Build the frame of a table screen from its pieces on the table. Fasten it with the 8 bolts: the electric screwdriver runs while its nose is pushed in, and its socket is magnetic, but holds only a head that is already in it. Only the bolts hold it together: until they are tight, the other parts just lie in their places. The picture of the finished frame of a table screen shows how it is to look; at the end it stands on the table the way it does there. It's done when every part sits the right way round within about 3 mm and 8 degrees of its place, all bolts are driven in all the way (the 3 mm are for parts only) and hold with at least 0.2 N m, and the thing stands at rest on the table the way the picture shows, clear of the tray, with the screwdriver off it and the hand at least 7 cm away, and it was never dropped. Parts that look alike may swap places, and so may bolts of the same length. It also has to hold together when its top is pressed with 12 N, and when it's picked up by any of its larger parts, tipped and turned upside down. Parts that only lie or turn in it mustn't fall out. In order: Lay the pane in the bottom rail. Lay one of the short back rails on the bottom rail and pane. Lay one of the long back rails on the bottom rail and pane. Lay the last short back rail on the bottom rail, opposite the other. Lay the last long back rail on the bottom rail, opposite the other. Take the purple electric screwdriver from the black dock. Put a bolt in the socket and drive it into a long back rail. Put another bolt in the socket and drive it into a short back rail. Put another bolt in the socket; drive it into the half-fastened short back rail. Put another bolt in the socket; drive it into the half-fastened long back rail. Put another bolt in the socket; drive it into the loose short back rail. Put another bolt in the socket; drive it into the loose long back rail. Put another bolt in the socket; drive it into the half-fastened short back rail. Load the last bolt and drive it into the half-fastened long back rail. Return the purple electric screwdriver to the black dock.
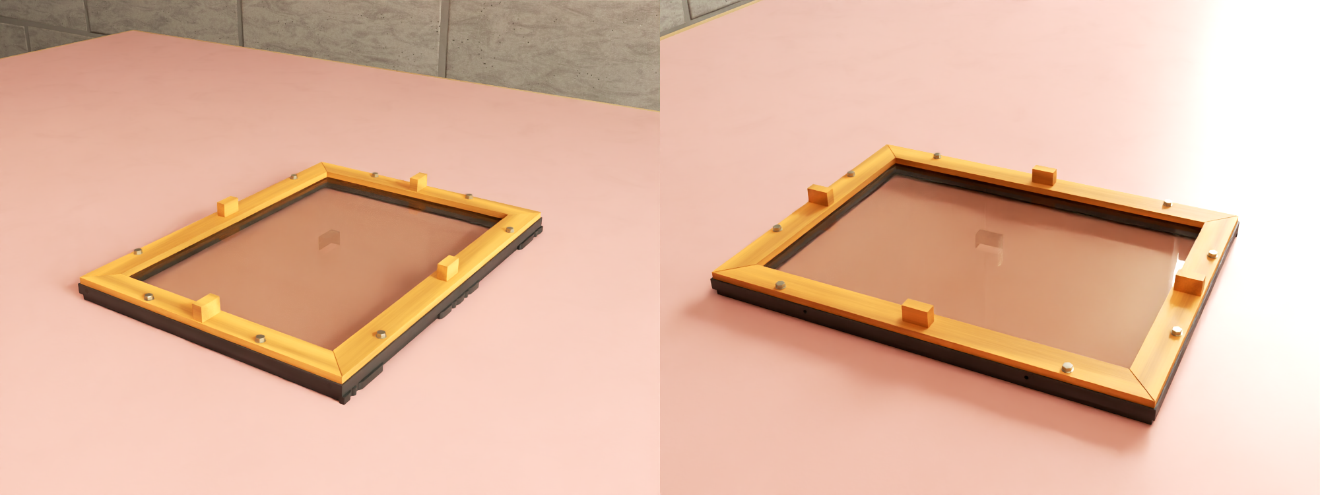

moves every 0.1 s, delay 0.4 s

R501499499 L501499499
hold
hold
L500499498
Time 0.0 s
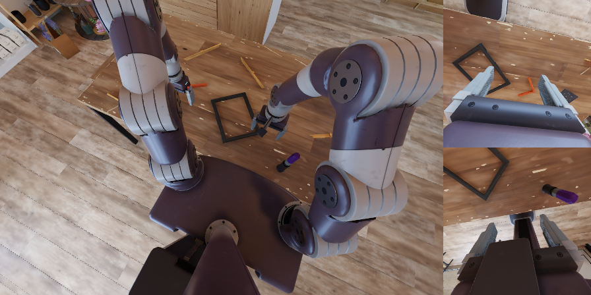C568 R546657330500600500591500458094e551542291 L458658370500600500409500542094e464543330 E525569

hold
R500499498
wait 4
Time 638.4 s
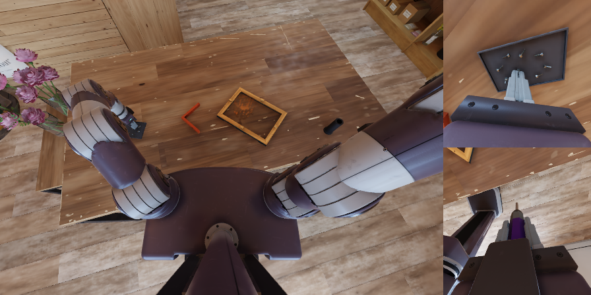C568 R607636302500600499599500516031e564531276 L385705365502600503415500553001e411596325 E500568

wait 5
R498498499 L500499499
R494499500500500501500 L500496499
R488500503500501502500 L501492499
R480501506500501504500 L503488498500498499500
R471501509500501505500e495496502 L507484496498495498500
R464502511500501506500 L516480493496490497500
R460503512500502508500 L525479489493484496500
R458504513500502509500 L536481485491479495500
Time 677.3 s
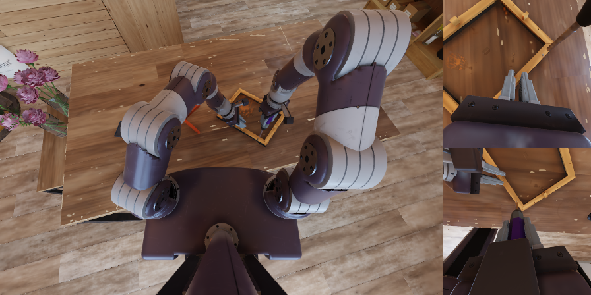C568 R548658346499600500586501551031e548543306 L528693362557582500500500400012e481585330 E500568

L448502499502506507500
L449502500501506507500
L448501501501506507500
L446501501502506507500
L446501501502505507500
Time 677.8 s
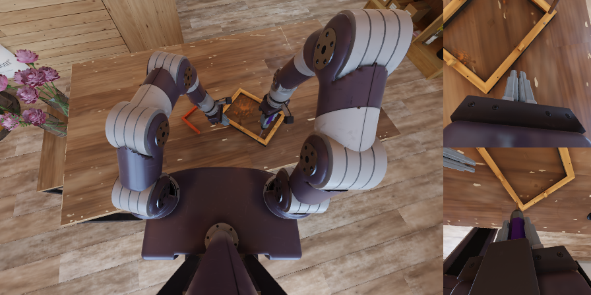C568 R548658346499600500586501551031e549543306 L505691362550587499492503400006e469579332 E500568

L445501501502505507500
L445501500502506507500
L446502500502506507500
L447502501501506507500
R500498499 L446501502501506507500
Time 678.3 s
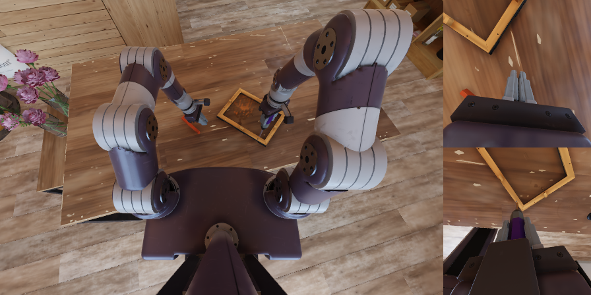C568 R548658346499600500586501551031e549543306 L478692363540592497481505402006e454577333 E500568

L446501502502505507500
L447501501502505507500
L447500501502506507500
L446501501502506507500
L446501501502506508500
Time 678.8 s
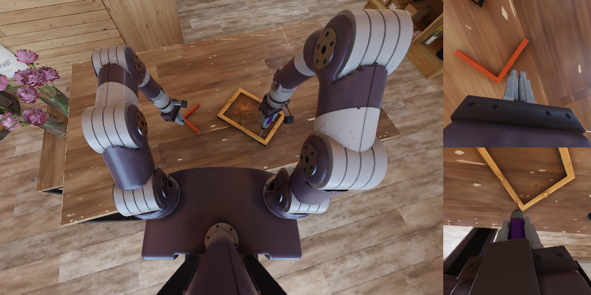C568 R548658346499600500586501551031e549543306 L449692364529596496470505405006e439577333 E500568

L447501501502506508500
L447500501502505507500
L447500500502505507500
L446500502502506507500
L446501503502506507500
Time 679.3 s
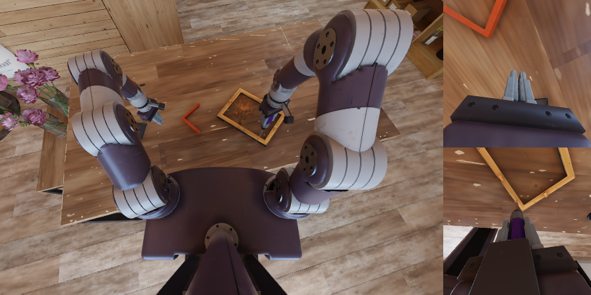C568 R548658346499600500586501551031e549543306 L421693364518598497460505408006e426579330 E500568

L446501503502506507500
L447500502502505507500
L453502501502505507500
L461505501502504506500
L472508500501503505500
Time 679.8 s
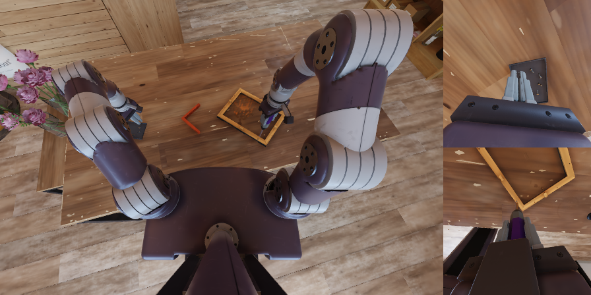C568 R548658346499600500586501551031e549543306 L393694366507600499450503413006e414584327 E500568

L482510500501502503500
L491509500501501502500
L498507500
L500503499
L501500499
